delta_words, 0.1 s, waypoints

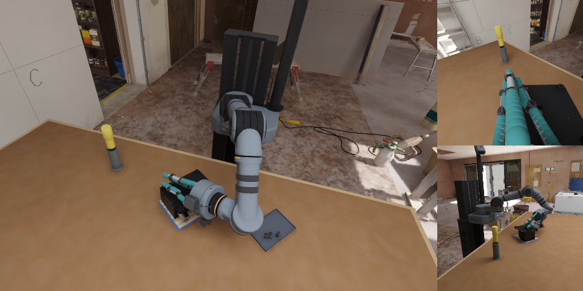R -121 573 515, -77 23 59, 42 -52 75, 20. Base. Camera 704, 5 63 78, 100 -8 0

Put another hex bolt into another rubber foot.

R right 27 up 10 near 9 tipaway 1 ccw 2 tipright 8 B500500500
